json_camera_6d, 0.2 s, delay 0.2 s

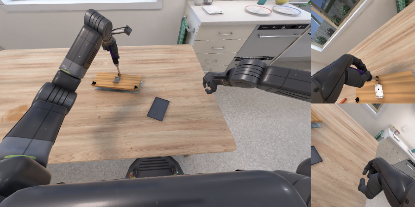R 258 -72 542, -1 54 84, -6 -84 54, 2, tips 18 34 107, 18 60 108, 7 43 74, -10 40 66, -21 39 60. L -229 -267 598, -8 54 84, 23 83 -51, 3, tips 30 -43 119, 24 -58 124, 7 -63 124, -11 -43 56, -22 -42 51. Base. Head -3 53. Camera 561, 0 -54 -84
{"right": {"position": [0.258, -0.072, 0.542], "rotation": [-0.998, 0.049, -0.040, -0.063, -0.841, 0.537], "gripper": 0.002, "thumb": [0.018, 0.034, 0.107], "index": [0.018, 0.060, 0.108], "middle": [0.007, 0.043, 0.074], "ring": [-0.010, 0.040, 0.066], "little": [-0.021, 0.039, 0.060]}, "left": {"position": [-0.229, -0.267, 0.598], "rotation": [0.970, -0.150, 0.191, 0.229, 0.831, -0.507], "gripper": 0.003, "thumb": [0.030, -0.043, 0.119], "index": [0.024, -0.058, 0.124], "middle": [0.007, -0.063, 0.124], "ring": [-0.011, -0.043, 0.056], "little": [-0.022, -0.042, 0.051]}, "base": [0.000, 0.000, 0.000], "head": [-0.059, 0.922]}

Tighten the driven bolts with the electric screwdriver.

{"right": {"position": [0.258, -0.073, 0.542], "rotation": [-0.998, 0.049, -0.039, -0.062, -0.841, 0.537], "gripper": 0.003, "thumb": [0.018, 0.034, 0.106], "index": [0.018, 0.061, 0.108], "middle": [0.007, 0.043, 0.073], "ring": [-0.010, 0.040, 0.066], "little": [-0.021, 0.039, 0.060]}, "left": {"position": [-0.232, -0.259, 0.605], "rotation": [0.968, -0.141, 0.208, 0.233, 0.813, -0.533], "gripper": 0.000, "thumb": [0.019, -0.057, 0.114], "index": [0.022, -0.049, 0.121], "middle": [0.005, -0.050, 0.119], "ring": [-0.010, -0.043, 0.056], "little": [-0.021, -0.041, 0.051]}, "base": [0.000, 0.000, 0.000], "head": [-0.059, 0.922]}
